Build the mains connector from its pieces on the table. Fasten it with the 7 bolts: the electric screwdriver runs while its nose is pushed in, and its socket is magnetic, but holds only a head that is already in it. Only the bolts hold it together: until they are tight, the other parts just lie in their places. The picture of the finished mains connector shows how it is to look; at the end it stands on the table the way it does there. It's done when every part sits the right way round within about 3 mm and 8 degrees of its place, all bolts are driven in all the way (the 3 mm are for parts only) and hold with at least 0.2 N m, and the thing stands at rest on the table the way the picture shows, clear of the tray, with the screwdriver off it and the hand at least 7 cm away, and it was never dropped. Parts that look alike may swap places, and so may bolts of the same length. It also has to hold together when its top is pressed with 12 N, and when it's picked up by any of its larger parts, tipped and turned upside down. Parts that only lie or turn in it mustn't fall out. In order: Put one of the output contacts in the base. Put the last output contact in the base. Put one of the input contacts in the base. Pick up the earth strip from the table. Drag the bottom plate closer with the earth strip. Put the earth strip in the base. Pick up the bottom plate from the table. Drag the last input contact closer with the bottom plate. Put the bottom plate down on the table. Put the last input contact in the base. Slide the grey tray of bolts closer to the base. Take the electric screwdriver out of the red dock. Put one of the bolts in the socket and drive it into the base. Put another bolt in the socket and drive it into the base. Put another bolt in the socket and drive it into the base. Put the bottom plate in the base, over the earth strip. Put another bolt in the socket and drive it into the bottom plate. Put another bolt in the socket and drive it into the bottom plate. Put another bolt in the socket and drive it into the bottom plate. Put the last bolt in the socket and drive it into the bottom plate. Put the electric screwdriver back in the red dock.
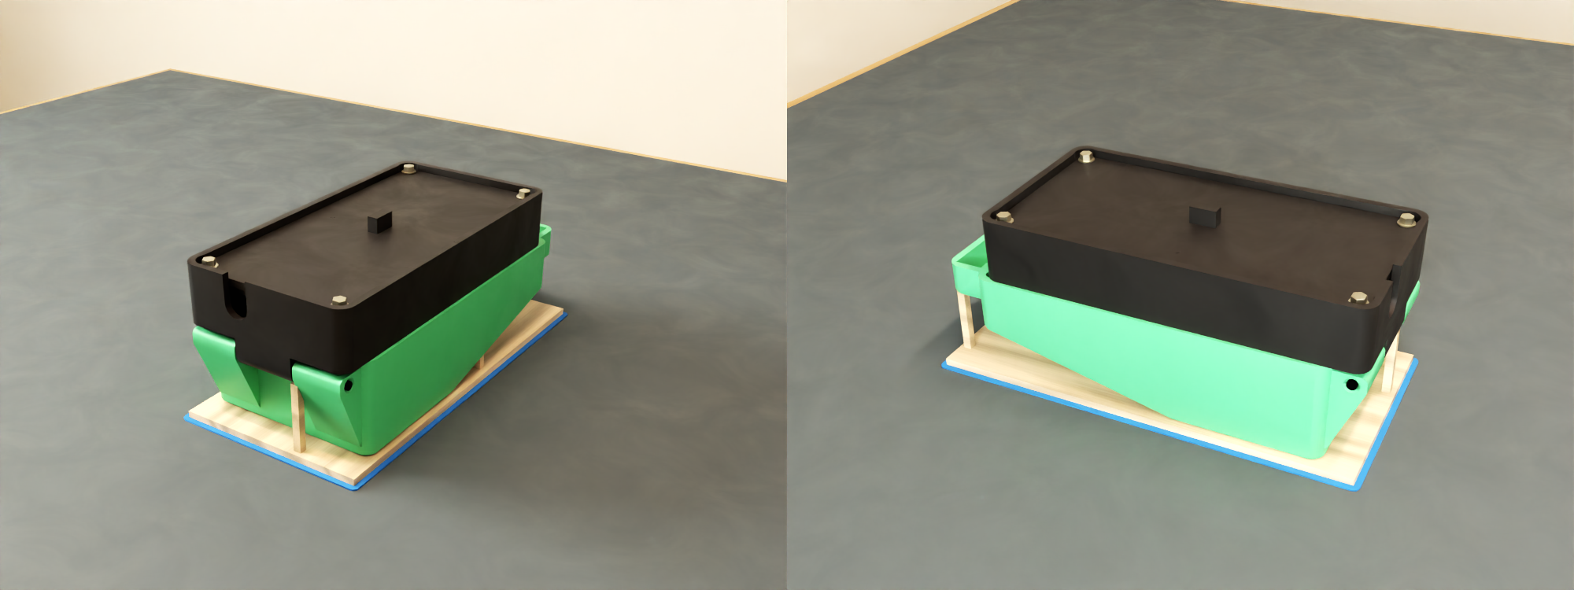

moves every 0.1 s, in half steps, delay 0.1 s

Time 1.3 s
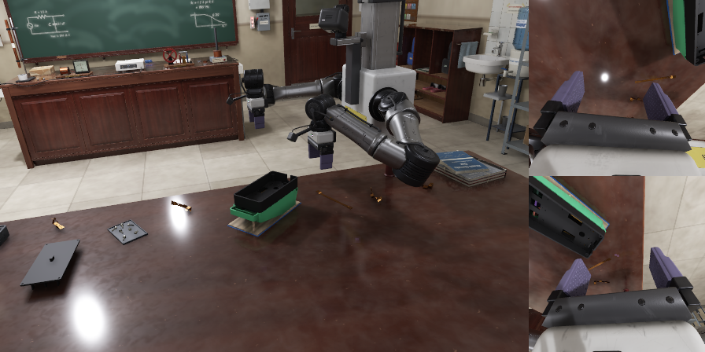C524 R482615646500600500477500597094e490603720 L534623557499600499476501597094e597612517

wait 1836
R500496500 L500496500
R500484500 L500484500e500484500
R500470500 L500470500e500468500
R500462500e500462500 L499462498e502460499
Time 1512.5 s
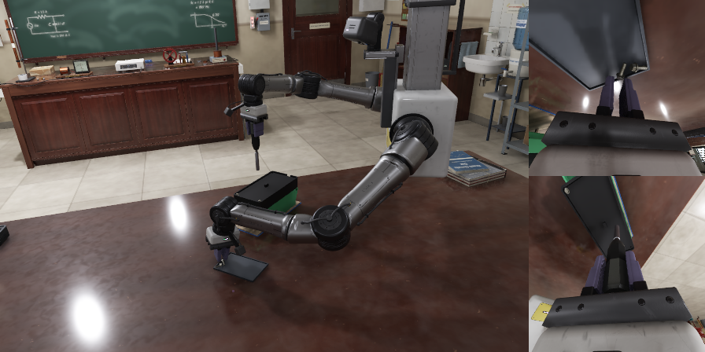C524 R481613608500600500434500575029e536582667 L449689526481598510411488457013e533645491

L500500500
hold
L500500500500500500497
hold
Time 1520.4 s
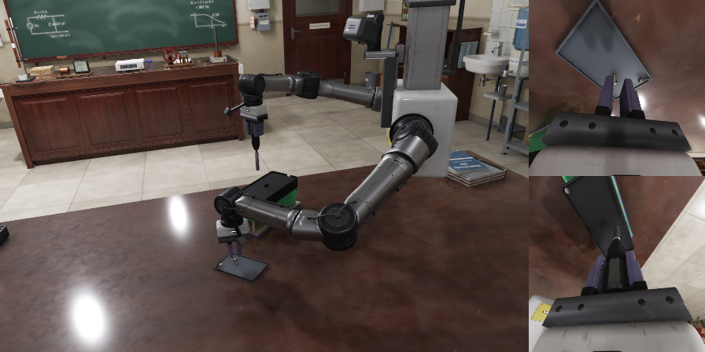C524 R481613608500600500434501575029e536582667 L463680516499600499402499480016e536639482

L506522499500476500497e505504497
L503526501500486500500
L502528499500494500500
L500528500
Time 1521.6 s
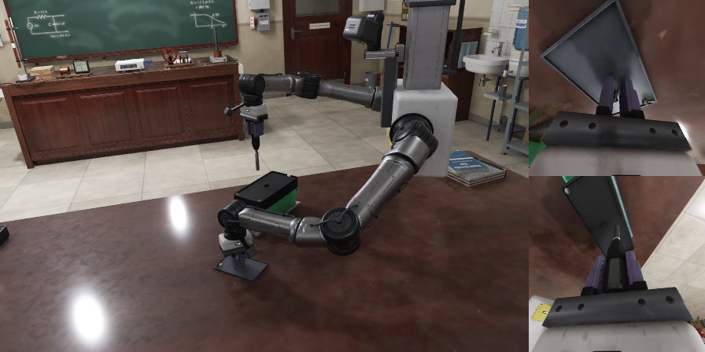C524 R481613608500600500434500575029e536582667 L464691516499600499406499466013e538643482

hold
hold
L500500500500500500496
hold
hold
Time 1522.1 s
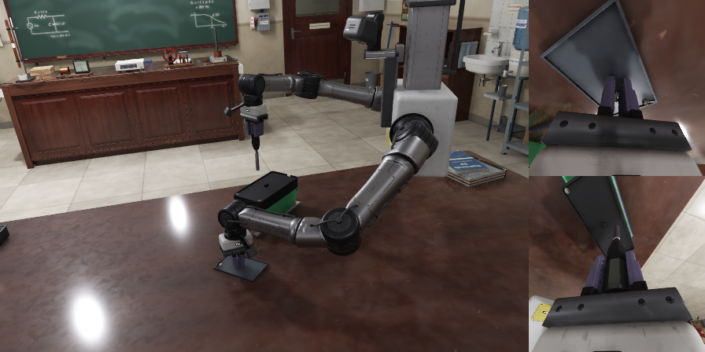C524 R481613608500600500434500575029e536582667 L464691516499600499406499466010e538643482

hold
L500498500500500500497
hold
L498500501
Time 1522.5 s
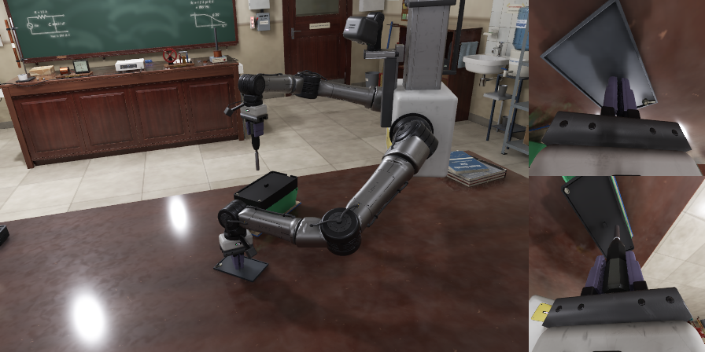C524 R481613608500600500434500575029e536582667 L464691516499600499406499466004e539643482

hold
hold
hold
hold
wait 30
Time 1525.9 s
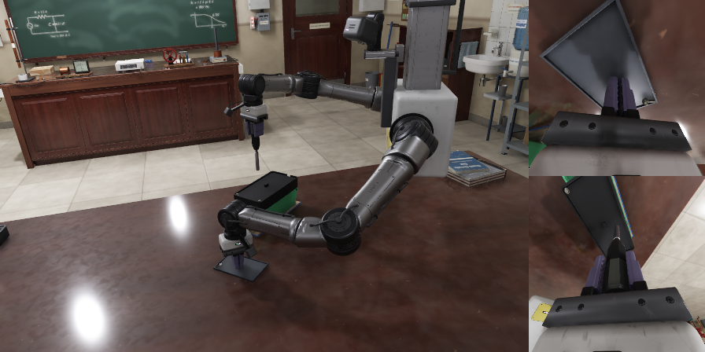C524 R481613608500600500434500575029e536582667 L464691516499600499406499466004e538643483

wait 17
R503498498 L500492500
R512498493498500501500 L500482500
R526496485496500500500 L503466501
R539494476494500501500 L507452505503502501500
R550494470494500501500 L517450514510504501500
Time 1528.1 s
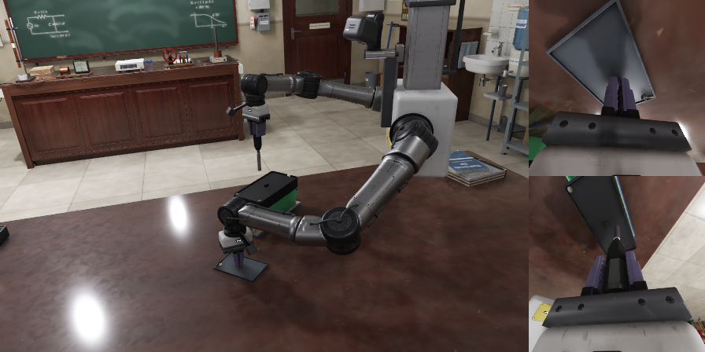C524 R485613606500600498434502575029e536583670 L464686516499600499406499466004e539641481

R554496465492500502500 L533460527519508501500
R554498465491500500500 L549474539526510501500
R557496466491500500500 L559484547531512501500
R557496466491500500500e502496508 L563490552533514502500
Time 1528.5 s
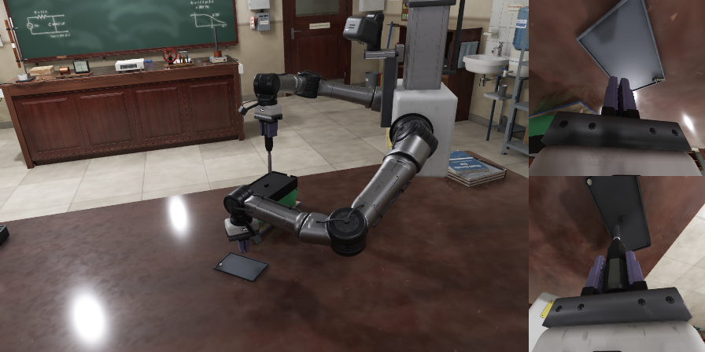C524 R497613599499600492434505575029e536584673 L472678523498599514404502472004e545641475

R557494466492500502500 L563490552535514501500
R556494464492500502500 L565488551535514501500e541500468
R556496464491500500500 L565488551535516501500
R556496464491500500500 L565488551536516503500
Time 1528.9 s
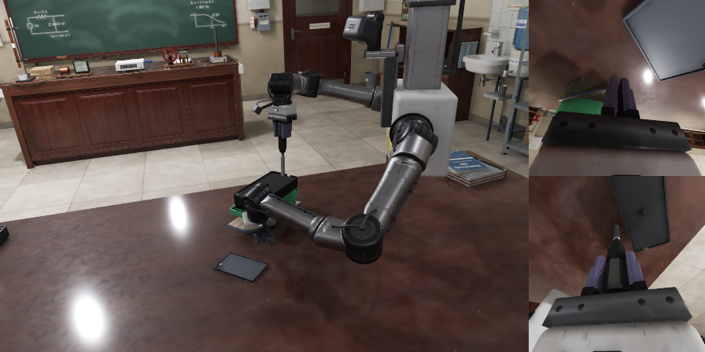C524 R509612592497599486434508575029e537583673 L486676534499593537402506483004e553641468

R557496466494500501500 L565488551536514503500
R557494466492500502500 L565486551535514501500
R557496466491498500500 L565486551535514501500
R551500469491498500500 L565486551535514501500
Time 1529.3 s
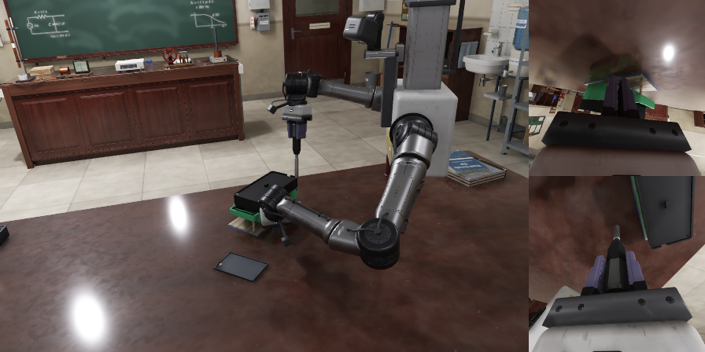C524 R521611584496598480434512574029e536583672 L500673544503580559400507496004e561643464

R542506472494500501500e499496489 L567486550535516501500
R528514477 L567486550535516501500
R514524483 L564484549536514503500
R504532486 L563484547533514502500
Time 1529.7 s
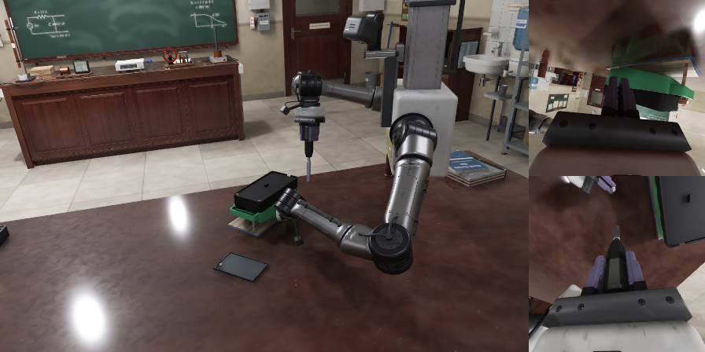C524 R529613579495597477434514574029e536583670 L512670554509566575400505507004e567645462

R500536488497500499500 L561486544531514503500
R498530492 L551490538526512501500
R498522497500500500500 L536492528521508500500
R499510498 L520494516512504500500
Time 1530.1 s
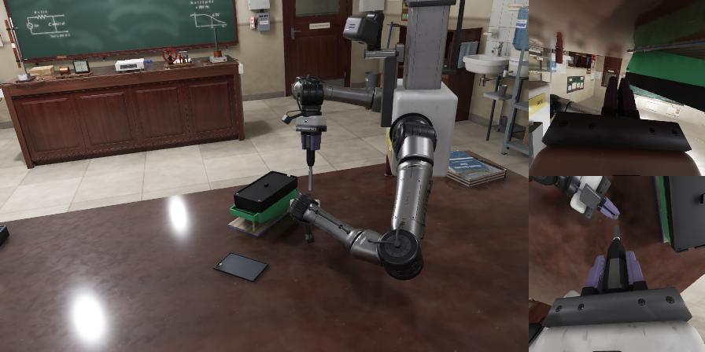C524 R529620576496597476434515574029e535587668 L525668563516548586402501518004e573650463

R499502498
hold
hold
hold
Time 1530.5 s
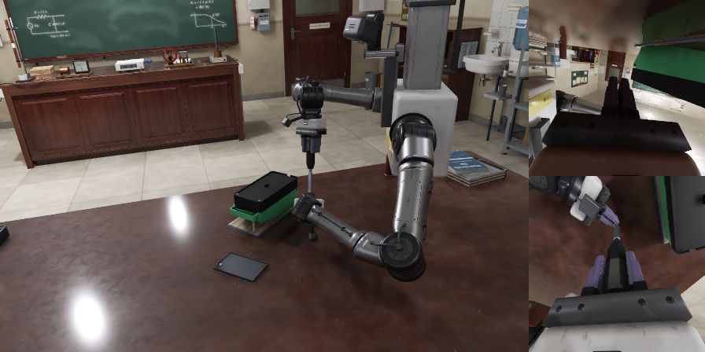C524 R529622576495597476434515574029e535588668 L528667565517543589402499519004e574652463

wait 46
L498496501
L497490504502500499500
L497486506
L496482505502500499500
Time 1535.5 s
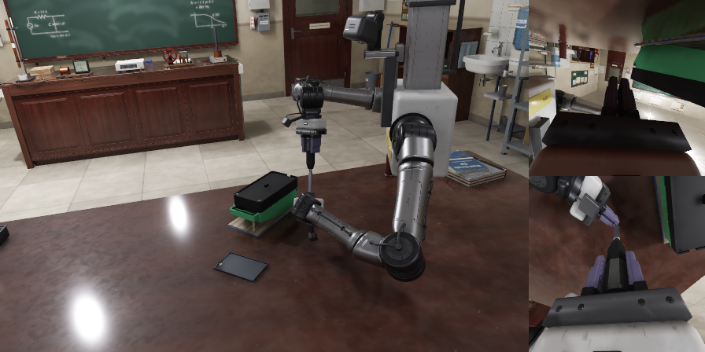C524 R529621576495597476434515574029e535588668 L527666565517543589402500519004e574652464

L497486504
L498488501
L498492501
L498492501
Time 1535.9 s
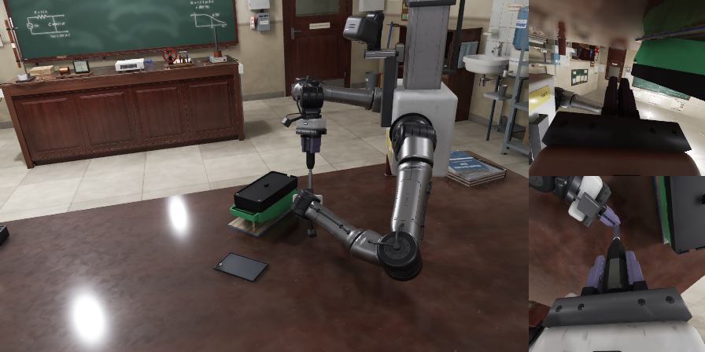C524 R529621576495597476434515574029e535588668 L527663566518542589402500519004e572651464

L499490503
L502486503
L502486503
L499488503
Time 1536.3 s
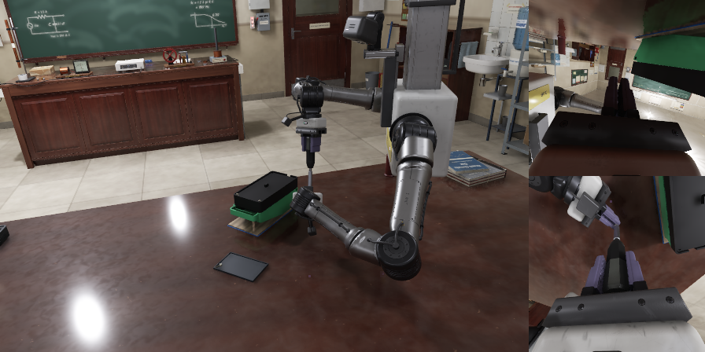C524 R529621576495597476434515574029e535588668 L527661566517543589402500519004e572651464

L498490501
L500490500503500501496
L501492502503500501497
L499496503
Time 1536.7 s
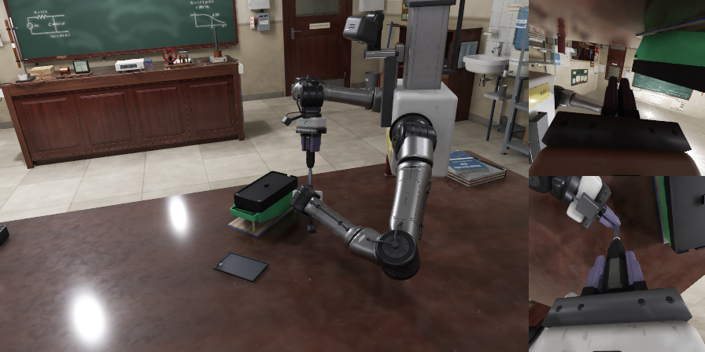C524 R529621576495597476434515574029e535588668 L527660567517542589402500519004e571650464

L498496501500500500509
L497496499502500499500
L498496501512500498509
L500498504522498494500
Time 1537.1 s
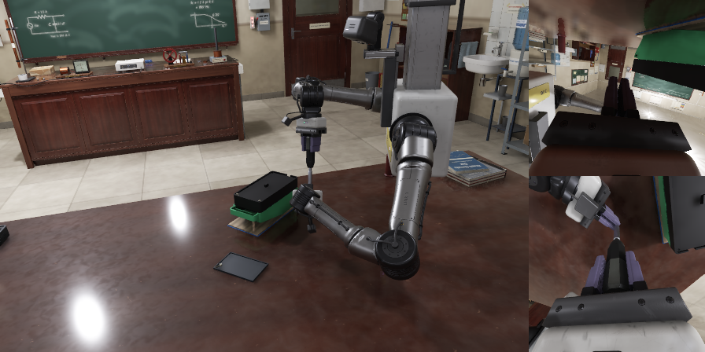C524 R529621576495597477434515574029e535587668 L527659567518542589402500519004e571650464

L504498507528498493500
L504496507528498493500
L503496505520500495500
hold
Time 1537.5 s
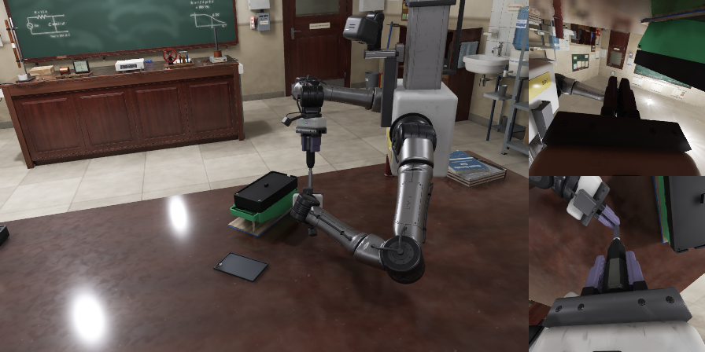C524 R529621577496597477434514574029e535587668 L527659568518525595402501519005e576657466

L499498503
L497498504
L498496501
L499496498
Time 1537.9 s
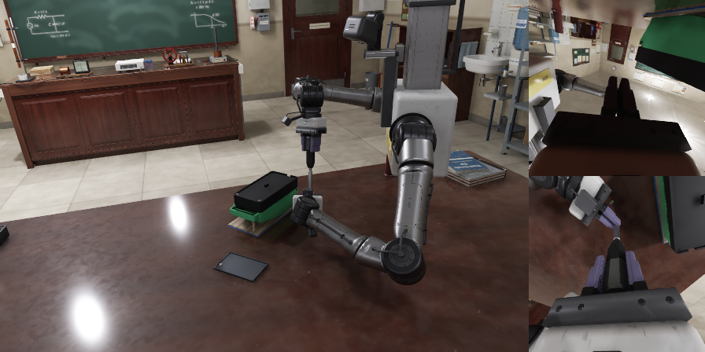C524 R529621576495597477434515574029e535587668 L527660568519522596402501519005e576658467

L501500497
L502506499502500499509
hold
hold
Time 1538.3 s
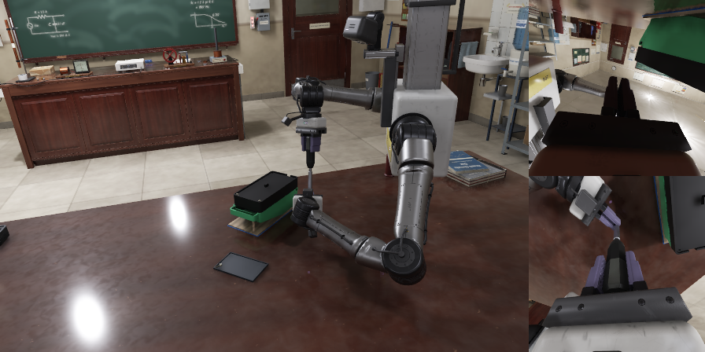C524 R529621576495597476434515574029e535588668 L527660568519522596402501519005e577658467

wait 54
L498500501500500500515
L498500501500500500512
hold
hold
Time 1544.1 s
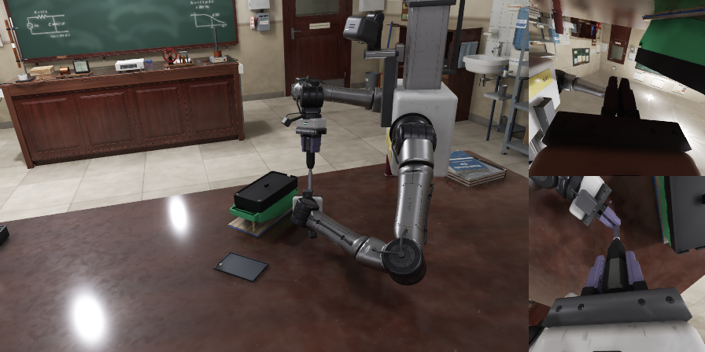C524 R529621576495597477434515574029e535588668 L527661568519522596402501519005e577659467

hold
hold
L501500497
R500494500 L499498489
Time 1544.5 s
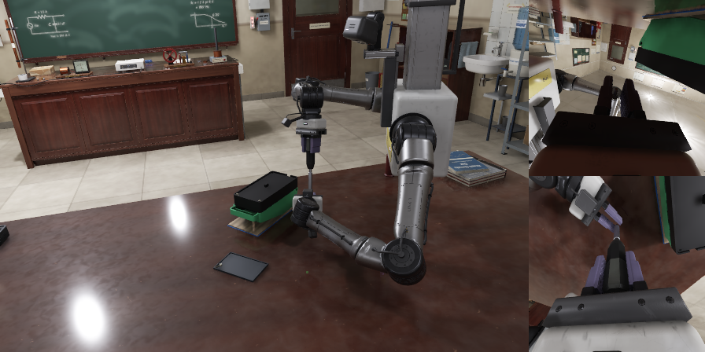C524 R529622576496597476434515574029e535588668 L527660568519522596402501519017e577659467

R501490502 L495496475500500500506
R500482504 L485494460499502503500
R499474507 L475496447494504506500
R497470511 L462500448487510510500
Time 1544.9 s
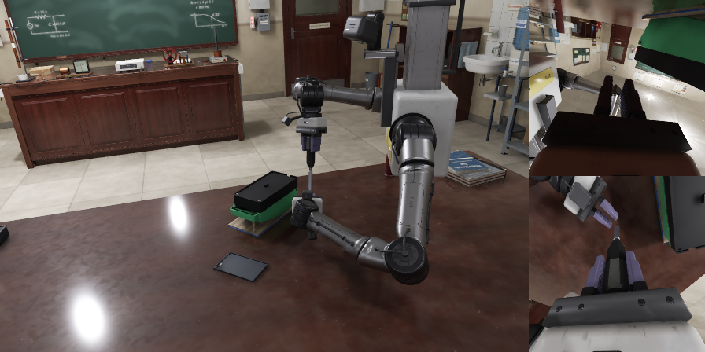C524 R529619577496597476434515574029e535586669 L525660562520523595402500520017e578655464

R493474516 L450506455481516515500
R485480527502500499500 L440510463477518520500
R478488538504500500500 L439512468475518521497
R474494547506500499500 L439514468476520523500
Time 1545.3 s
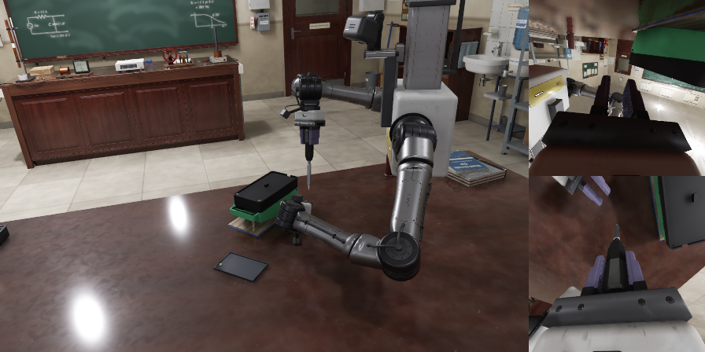C524 R527614581496597477434514574029e536585673 L514661552526539588405492531023e567651466

R471498551506500499500 L438514466476520523496
R469500552506500499500 L438512466475520521509
R468500550506502499500 L438512466475520521500
R467498551506502499500 L438512466473520522500
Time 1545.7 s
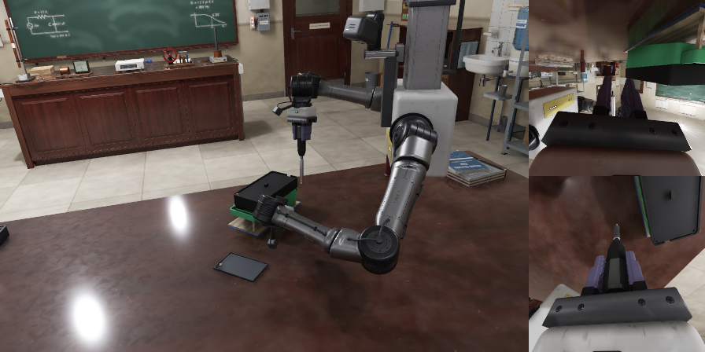C524 R522614590497598481434512574029e537585678 L503663546531556577412486545019e558649469

R469496552506500499500e512494530 L436514467473520522497
R469496552506500499500 L436512467476520523500
R469496552506500499500 L438512466476520523500
R469498552506500499500 L437512464473520522496
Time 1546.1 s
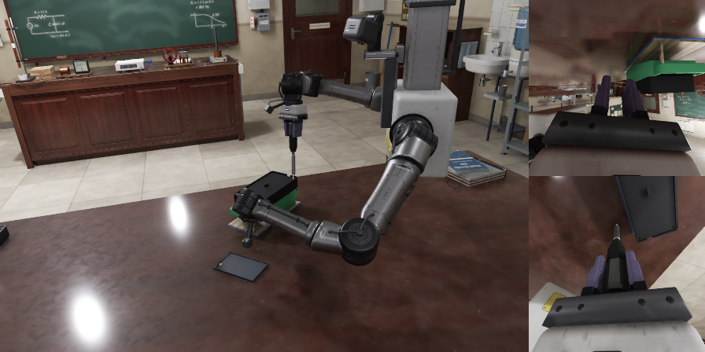C524 R514614603498599486435509575029e540585686 L487666537531575558424482562021e545645477

R467500551507500501500 L437514464475520521500
R467498551507500501500 L436514467476520523500
R467498551508502498500 L436514467474520524497
R469498552506500499500 L433512466474520524500
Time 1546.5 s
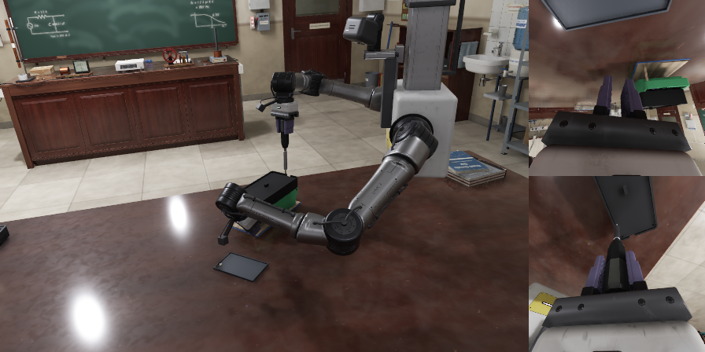C524 R508614612498600491435506576029e542585690 L476669530526587541435484574018e538642482

R468498553506500499500 L433512466476520523500
R468498553506500499500 L431512467476520523500
R470502549506500499500 L430512466474520524500
R474510544506502499500e508498514 L430512466474518524500
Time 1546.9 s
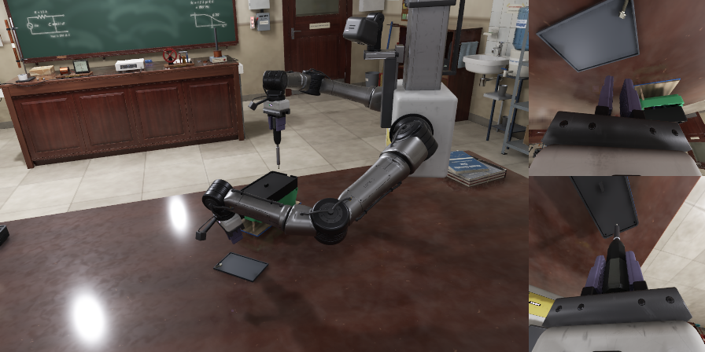C524 R501614623500600496435503576029e543585693 L462671523517596521449490586015e531637488

R478520538506502499500 L433512466476518523500
R483526528 L445520471480516518500
R489530518 L459530480485514515500
R496524509 L475534489490508510500
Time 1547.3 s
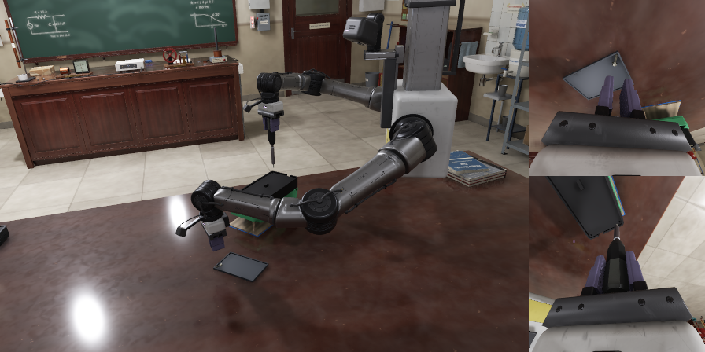C524 R496619632500600499436501577029e545588697 L447674515503600502463500593015e524633495

R499514503 L490530494
R500506500 L497520499
hold
hold
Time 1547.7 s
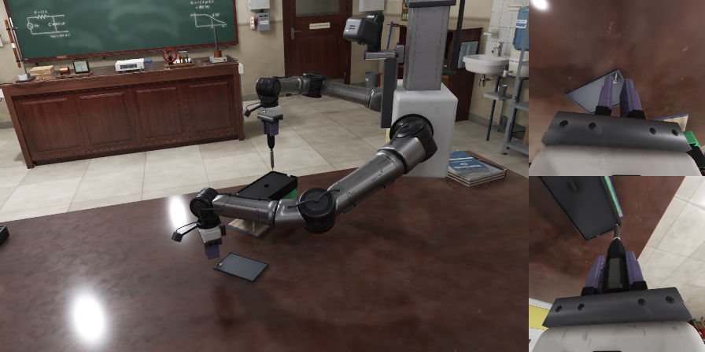C524 R496622633500600499436501577029e545589697 L445679514500600498466502594015e524634497

hold
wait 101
R500500500
R498502501
R498506501
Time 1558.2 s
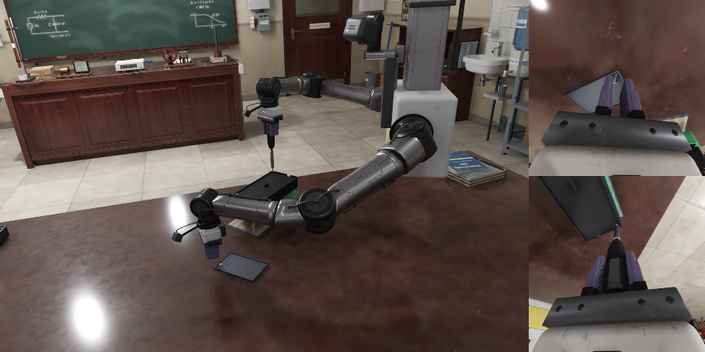C524 R496622633500600499436501577029e545589697 L445679514500600499466501594015e524634496

R500506500
R500506500
R500504500
R500502500
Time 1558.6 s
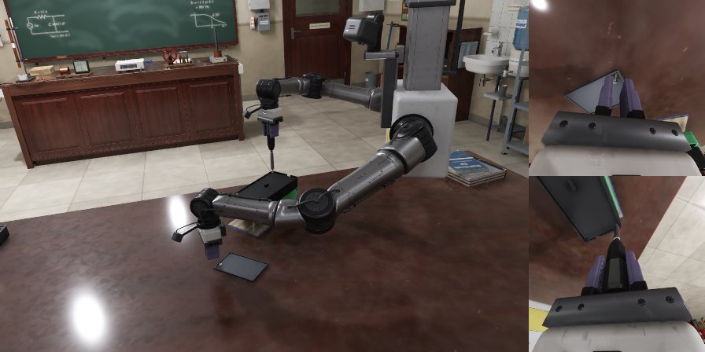C524 R496624633500600499436501577029e544590697 L445679514500600499466501594015e524634496

R500502500
R500504500
R500506500
R500506500
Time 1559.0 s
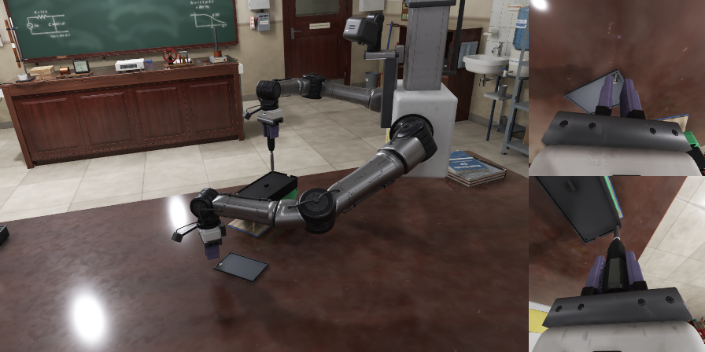C524 R496625633500600499436500577029e544591697 L445679514500600499466501594015e524634496

R500506500
R500506500
R500508500
hold
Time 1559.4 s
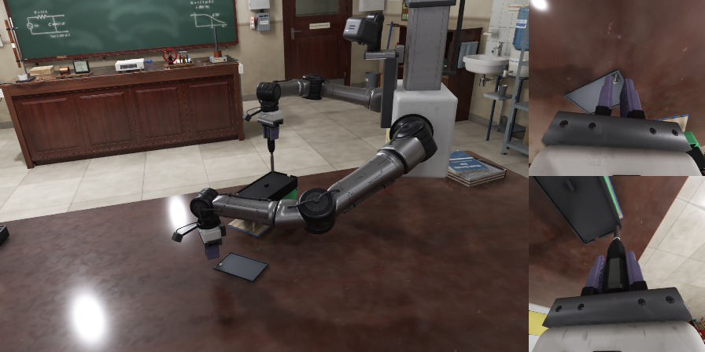C524 R496626633500600499436500577029e544592698 L445679514500600499466501594015e524634496

R500502500
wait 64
R500504500
R502508499
R502514499
R502516499
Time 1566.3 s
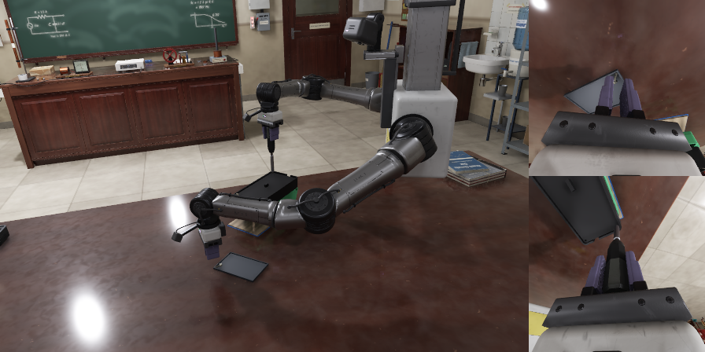C524 R496627633500600499436500577029e544592698 L445679514500600499466501594015e524634496

R502516499
R502514499
R502516499
hold
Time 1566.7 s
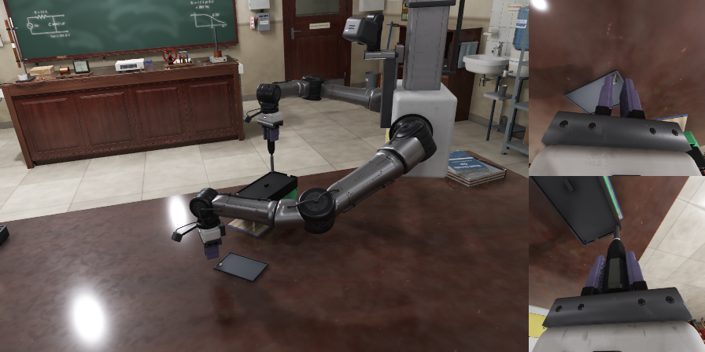C524 R496628633500600499435500576029e544593698 L445679514500600499466501594015e524634496

R503518498502502499500
hold
hold
hold
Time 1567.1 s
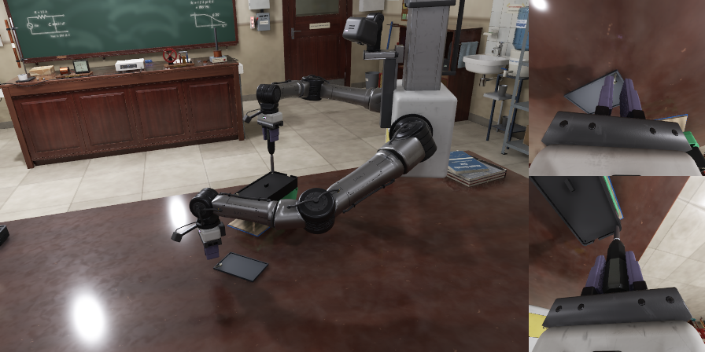C524 R496628633500600500435500576029e544593698 L445679514500600499466501594015e524634496

R502518499
hold
hold
hold
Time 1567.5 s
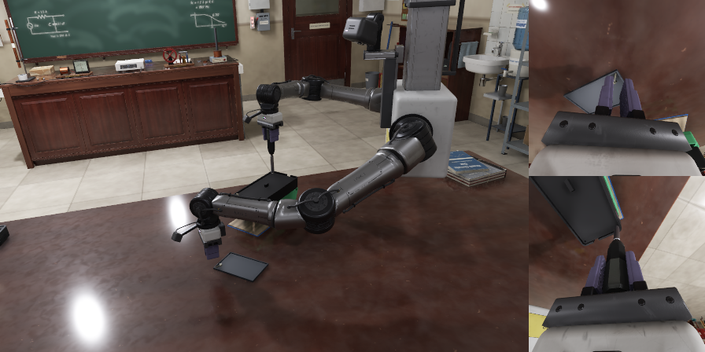C524 R496628633500600500435500576029e544593697 L445679514500600499466501594015e524634496

hold
hold
R503516501
hold
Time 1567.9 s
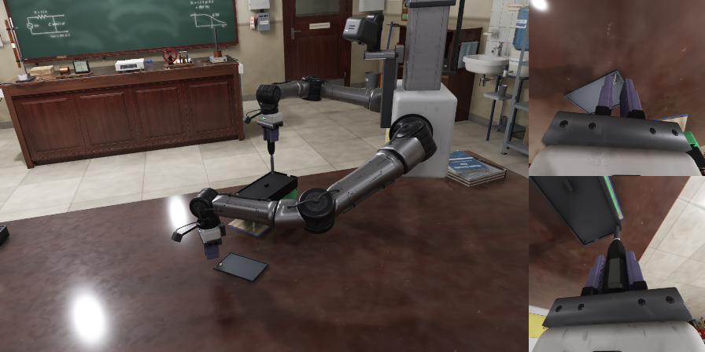C524 R495628633500600500436500576029e544593697 L445679514500600499466501594015e524634496

R504516500
hold
R502516499
hold
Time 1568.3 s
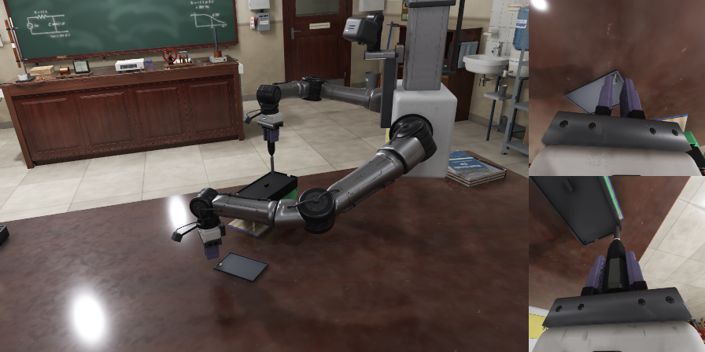C524 R496628633500600500436500576029e544593698 L445679514500600499466501594015e524634496

hold
R503516501
hold
hold
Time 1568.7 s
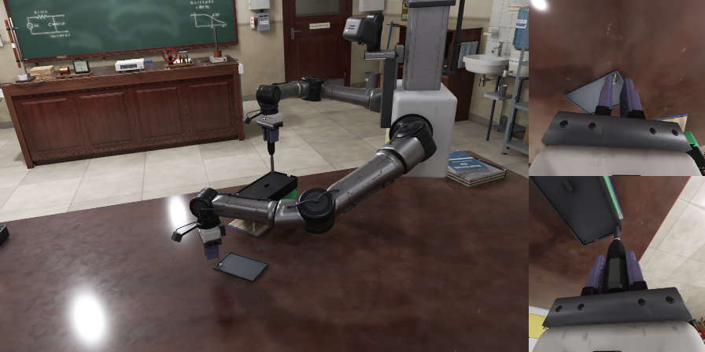C524 R496629633500600499436501576029e544593698 L445679514500600499466501594015e524634496

hold
R502516499
hold
hold
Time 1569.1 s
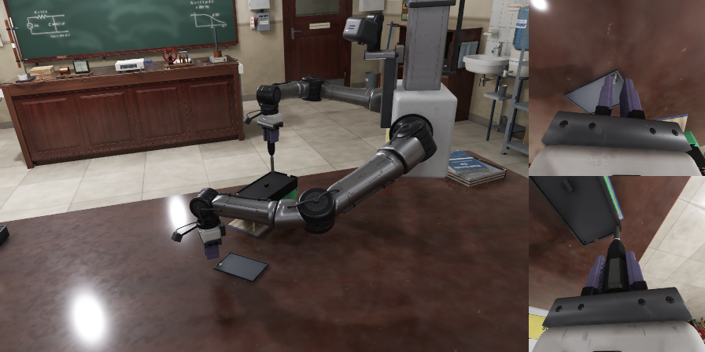C524 R496629632500600500435500576029e544593698 L445679514500600499466501594015e524634496

hold
hold
hold
hold
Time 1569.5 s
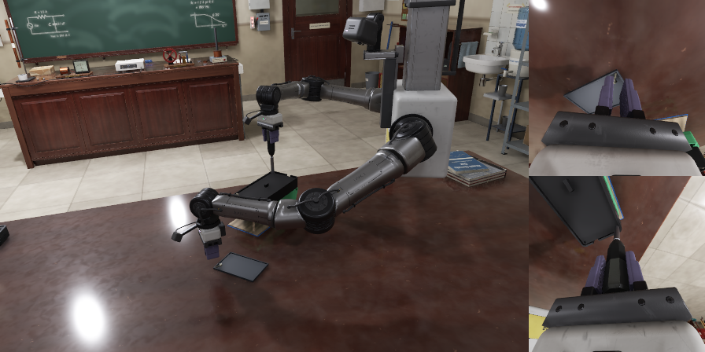C524 R496629632500600500436500576029e544593697 L445679514500600499466501594015e524634496

hold
hold
hold
hold
